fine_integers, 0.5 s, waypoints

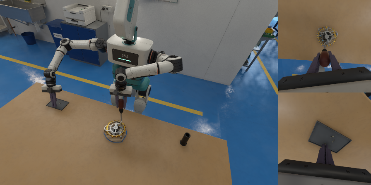R 482 -471 19, 39 16 -91, -38 92 0, 2. L 443 99 214, 0 0 -100, 22 -97 0, 35. Base. Camera 1040 366 954, -71 -18 -68, -32 95 7
48183,-47110,1895,-5287,26566,1181,190,44340,9852,21427,-31213,-3521,8,3503,0,0,0

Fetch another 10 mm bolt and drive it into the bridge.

48175,-47098,4513,-5313,26603,1188,314,44230,9825,24880,-31218,-3495,32,2505,0,0,-1
